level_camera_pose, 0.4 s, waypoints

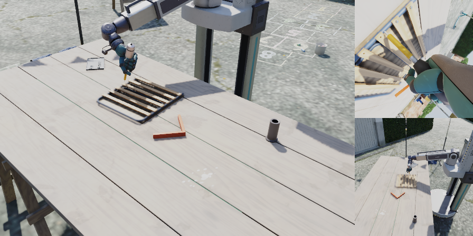R -222 733 1453, 5 39 -92, 87 43 23, 0, tips 36 65 101, 19 31 74, 6 29 74, -8 26 69, -21 27 70. Base. Camera 853, 1 56 83, 100 -1 0
R444683613505539408587543523000t500500500i500500500m500500500r500500500l500500500 B500500500

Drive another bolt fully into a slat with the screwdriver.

R444683612t499503499i500500491m500500498r499503483l504502477
